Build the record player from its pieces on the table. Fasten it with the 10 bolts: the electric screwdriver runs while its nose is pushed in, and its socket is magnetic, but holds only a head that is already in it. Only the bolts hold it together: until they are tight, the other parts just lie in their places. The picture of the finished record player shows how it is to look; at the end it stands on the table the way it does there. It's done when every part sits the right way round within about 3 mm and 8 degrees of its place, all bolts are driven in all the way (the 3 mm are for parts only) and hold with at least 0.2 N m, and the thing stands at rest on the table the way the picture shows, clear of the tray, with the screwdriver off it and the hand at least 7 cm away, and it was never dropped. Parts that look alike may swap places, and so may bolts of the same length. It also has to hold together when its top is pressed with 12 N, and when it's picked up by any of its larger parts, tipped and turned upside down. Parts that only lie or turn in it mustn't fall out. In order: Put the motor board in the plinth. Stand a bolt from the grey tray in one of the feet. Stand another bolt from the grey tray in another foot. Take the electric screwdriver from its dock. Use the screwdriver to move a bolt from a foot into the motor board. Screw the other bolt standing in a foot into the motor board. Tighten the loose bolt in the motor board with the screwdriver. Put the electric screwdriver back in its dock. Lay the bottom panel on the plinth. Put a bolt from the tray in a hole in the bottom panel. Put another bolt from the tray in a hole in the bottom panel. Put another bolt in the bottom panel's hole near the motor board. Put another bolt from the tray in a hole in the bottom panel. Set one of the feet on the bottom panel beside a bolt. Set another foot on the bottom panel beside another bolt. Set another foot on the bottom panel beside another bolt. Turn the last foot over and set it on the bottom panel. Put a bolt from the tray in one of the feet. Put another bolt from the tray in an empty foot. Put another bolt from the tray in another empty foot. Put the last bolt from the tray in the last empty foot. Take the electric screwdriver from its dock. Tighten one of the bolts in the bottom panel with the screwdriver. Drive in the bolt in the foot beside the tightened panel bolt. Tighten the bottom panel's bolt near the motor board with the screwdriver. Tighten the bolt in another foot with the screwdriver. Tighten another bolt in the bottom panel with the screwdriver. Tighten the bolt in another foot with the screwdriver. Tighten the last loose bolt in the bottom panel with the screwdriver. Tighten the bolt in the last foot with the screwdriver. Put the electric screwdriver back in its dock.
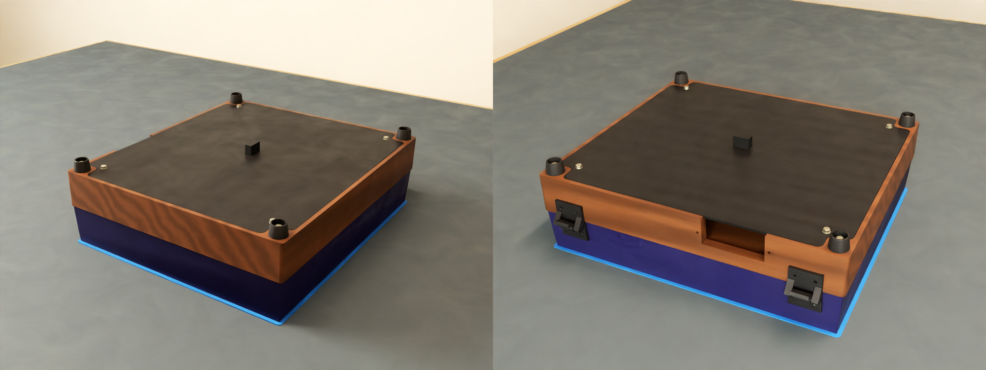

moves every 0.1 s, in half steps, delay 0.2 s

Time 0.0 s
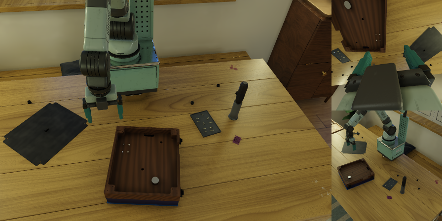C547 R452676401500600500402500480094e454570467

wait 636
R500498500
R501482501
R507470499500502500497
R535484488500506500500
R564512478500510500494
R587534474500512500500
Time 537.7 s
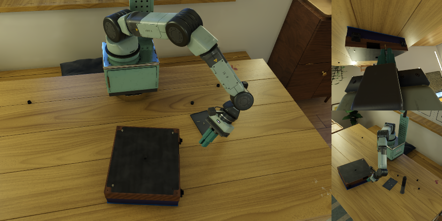C547 R541711398444575464555500416006e519618454

R435492405472490535500
R433490407472490535500
R432490408472490535500
R438494418476492530500
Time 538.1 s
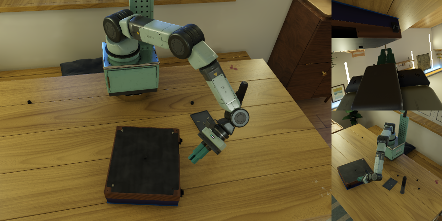C547 R528709379431551449559500420006e521630452

R447504437480492523500
R462514457485494516500
R477528477491496511500
R488534489
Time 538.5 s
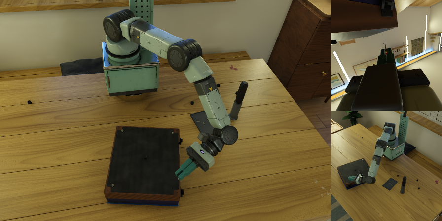C547 R515708362425526439563500423006e520641448

R496536496
R500528497
hold
hold
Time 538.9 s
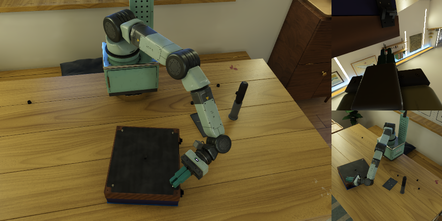C547 R512714359425520437565500424006e520650447

R500500500
hold
R500500500499500501500
hold
hold
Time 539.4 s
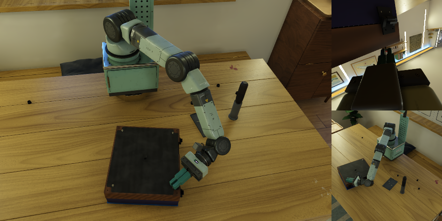C547 R512716359425520437565500424006e519652447

R500500500
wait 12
R500500500501500499500
R500500500502500496500
R500500500
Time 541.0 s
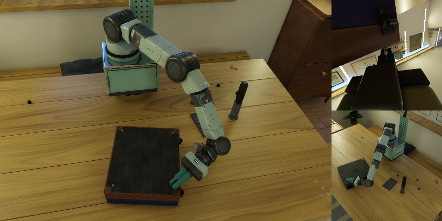C547 R512716359425519437565500424006e520653447

hold
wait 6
R500502500
hold
R500504500
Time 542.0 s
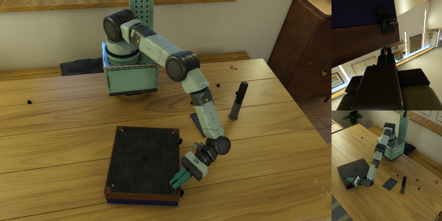C547 R512716359426521437565499424006e519651447

R500504500
R500504500
R500504500
hold
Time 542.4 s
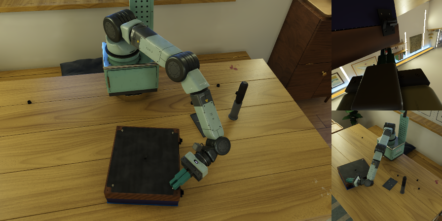C547 R512717359426521437565499424006e519652447

R500504500
hold
R500504500
hold
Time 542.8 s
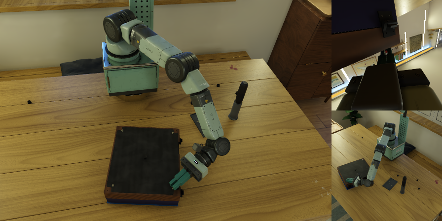C547 R512717359426521437565499424006e519653447

hold
hold
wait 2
Re507504507
hold
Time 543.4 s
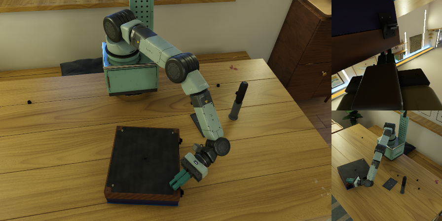C547 R512718359426521437565499424006e519653447

hold
hold
R500502500
R500504500
hold
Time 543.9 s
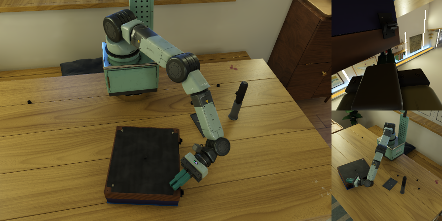C547 R512718359426521437565499424006e520654448

R500504500
hold
R500504500
R500504503
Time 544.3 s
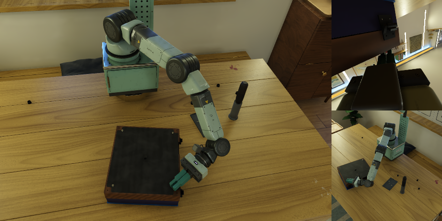C547 R512719359426521437565499424006e520654448

hold
hold
R499502501
R500502500
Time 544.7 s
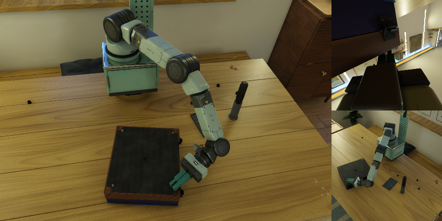C547 R512719359426520436565499424006e520655448

R500504500
hold
hold
R501502499
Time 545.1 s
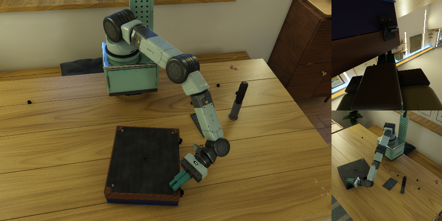C547 R512719359425521437565499424006e520655448

R503502500
hold
hold
R501502501
hold
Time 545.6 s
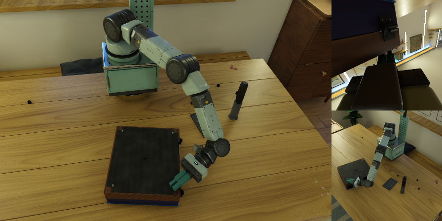C547 R512719359425521437564500424006e520655448

hold
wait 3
Re515508516
hold
hold
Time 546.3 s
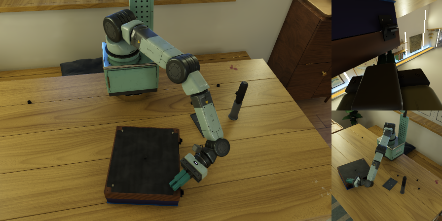C547 R512719359425521437565499424006e520655448

hold
R501502501501500499514
R501502501501500499509
hold
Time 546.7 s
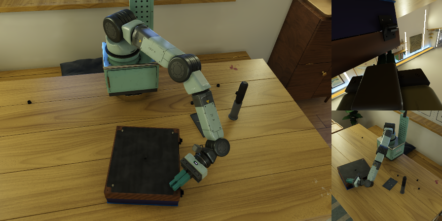C547 R512719359425521437565499424006e522656450

hold
hold
hold
hold
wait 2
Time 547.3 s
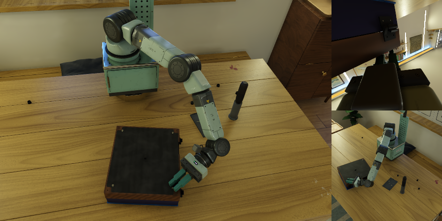C547 R512719359425521437565499424015e522655450

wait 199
R500494500
R500478500
R500454500
R500428503
R501408501
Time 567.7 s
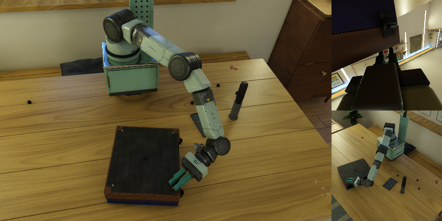C547 R512716359426521437565499424015e522654450

R503396503
R507396507503498497505
R517394519506496492500
R528408531512494487500
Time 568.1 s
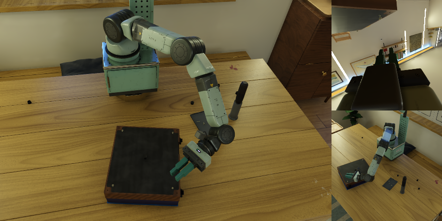C547 R513697360426522437565499424015e523638452

R541418546518492481500
R552438561524488476505
R561458572529484472500
R565474579533484471504
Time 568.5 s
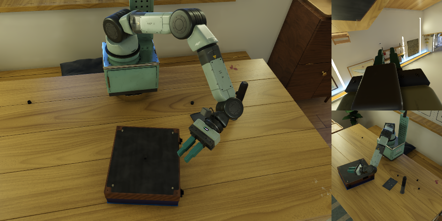C547 R519679367433536435569500428025e521615459

R568488586534486469500
R570496591536490471503
R569498593534494472500
R568500592531498475500
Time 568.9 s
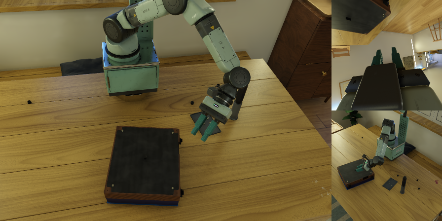C547 R533674384450563440577499436032e514596467

R572500594530502476500
R575502591528506478504
R575502588525512480500
R577506590522516480500
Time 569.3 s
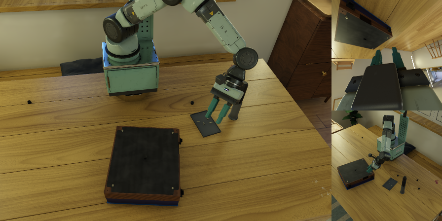C547 R548674403463581455577500437036e510589471

R576510585519520483500
R580510587518522484500
R575510588514524485500
R572508591514524485500
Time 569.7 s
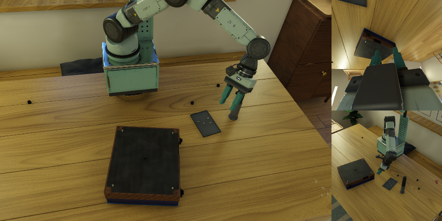C547 R564675421471591471569500428036e513590473

R569506593512524484500
R565506592511524485500
R564506596509526484500
R561508599509526484500
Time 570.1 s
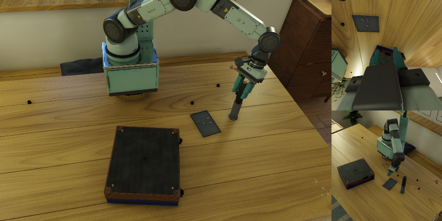C547 R578676439477596484556500417036e519595476

R558506598509524484500
R554508600509524484500
R551506602508524482500
R546506606507524481500
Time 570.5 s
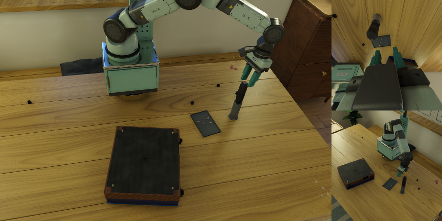C547 R591678460486599494540500409036e523596482

R540508606505522482500
R536514607505522482500
R532522605505524482500
R527530597504522483500
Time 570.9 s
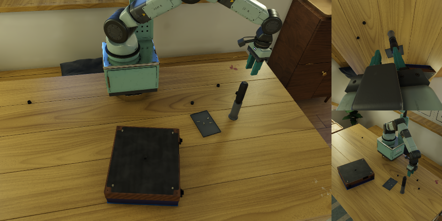C547 R600680481498600499524500403036e525594490

R522542585502518485500
R517548573502516487500
R512548556502512490500
R509546540501508492500
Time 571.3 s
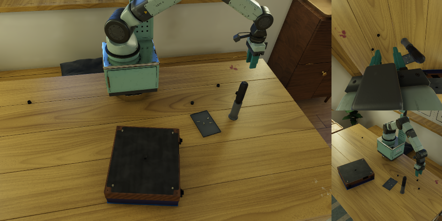C547 R606687500510599501510500400036e526593499

R504548531500506494500
R503550524500506494500
R501554523
R503554519500504497500
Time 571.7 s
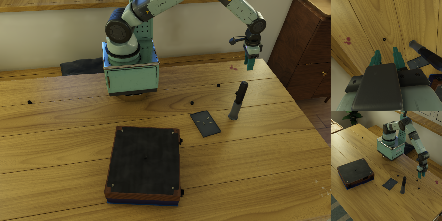C547 R607696509515599501504500400036e528595504

R501558513
R501560507500502497500
R501560504
R503560503
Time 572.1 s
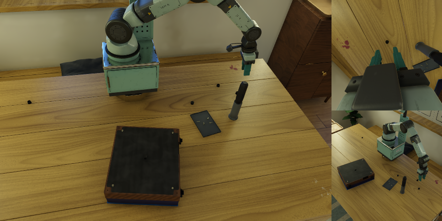C547 R608708512517599500501500400036e532601507

R501560501
R500558500
R500558500
R500560500
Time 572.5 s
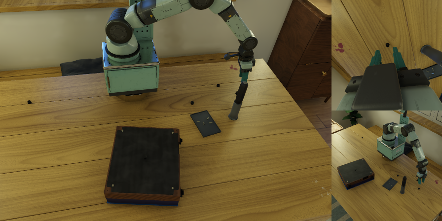C547 R608720513517598500501500400036e536608507

R499560501
R500556500
R500548500
R501536499
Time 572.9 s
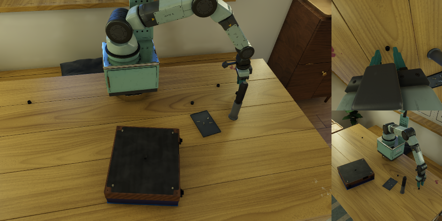C547 R608733513517598500501500400036e540616508

R501518499
R500506500
hold
hold
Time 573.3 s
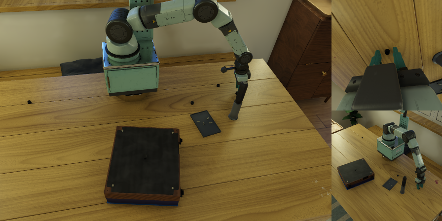C547 R608739512517598500501500400036e542621508

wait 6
R500500500500500500495
R500508500
R497520500500500500492
R497526500
R500524500
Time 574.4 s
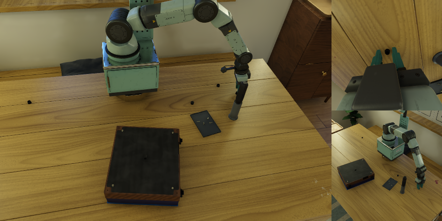C547 R608739512517598500501500400031e542622508

R500514500
hold
R500500500
R501500501500500500472
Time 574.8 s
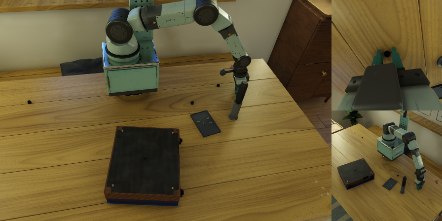C547 R607744512517598500501500400028e543625508

hold
R500500500
hold
hold
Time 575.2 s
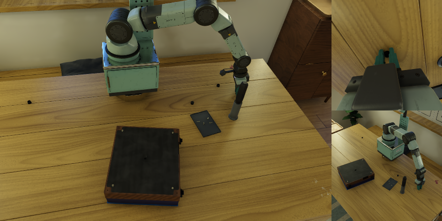C547 R608744513517598500501500400016e543625508

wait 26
R500486500
R499468499
R500442497
R500420497
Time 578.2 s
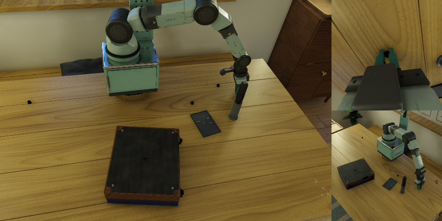C547 R608742512518598500501500400016e543624508

R501404499
R501396499
R500392494499502501500
R501394489499504501500
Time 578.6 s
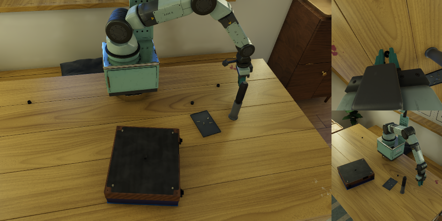C547 R608725512518598500501500400016e539613507

R502396475500506500500
R502404460501508501500
R502414442501510501500
R502426424500514500500
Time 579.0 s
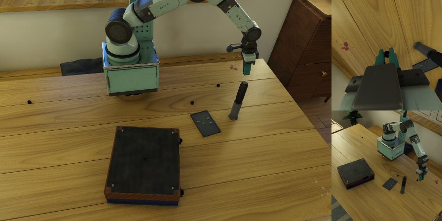C547 R608704508518598499498500400016e532600506

R500448409500516500500
R498462398500520500500
R492480398500520500500
R489490397500520500500
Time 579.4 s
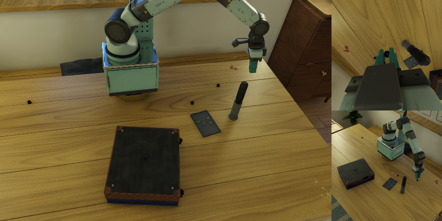C547 R608690492517599498488500401016e526594499

R486498397500520500500
R485500393499520501500
R481500391497520500500
R475498396500520500500
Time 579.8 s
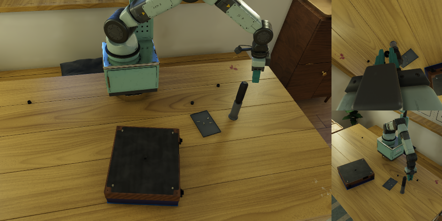C547 R605688471517599496473500404016e524594490

R469498396500520500500
R467500393500520500500
R464502396500520500500
R461502396500520500500
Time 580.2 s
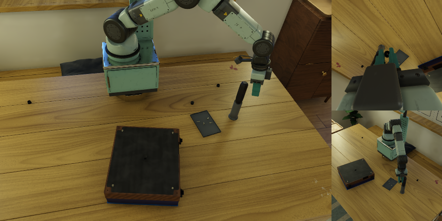C547 R600688449516599493460500408016e522595481

R458502404499520499500
R452500401499520499500
R450500405500520500500
R448500405500520500500
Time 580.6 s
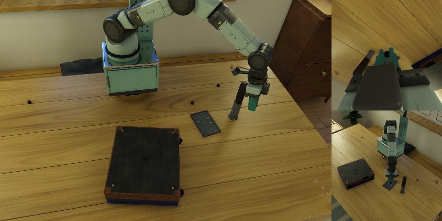C547 R591688428515598491447500415016e519597472

R443500409500518500500e484510466
R439498407500520500500
R439498413499520501500
R433498410499520501500
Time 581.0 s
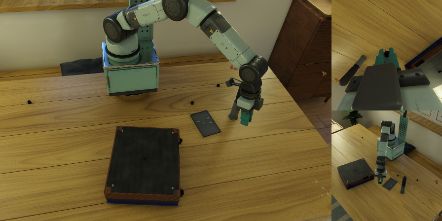C547 R580688409514598489436500423016e514599464

R433498415500518500500
R429500416500518500500
R428500422500518500500
R425500425500520500500
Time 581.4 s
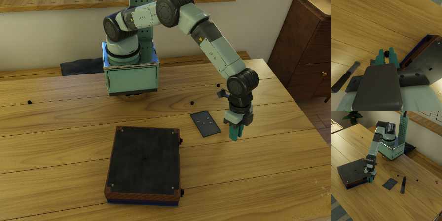C547 R566687391512598487426500433016e509601457

R422502427500520500500
R419504430500520500500
R415502434500518500500
R410500435500518500500
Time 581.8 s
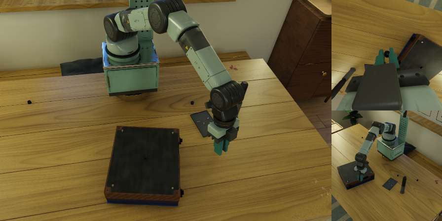C547 R550688376510599486417500444016e503603449

R410502438499518501500
R413508441499518501500
R428516452500516500500
R437524462500512500500
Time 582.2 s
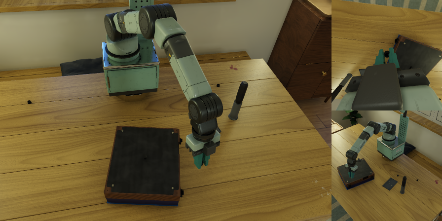C547 R532688363508599485411500455016e495605443

R459532478500508500500
R468534485500506500500
R478536490500504500500
R483536493
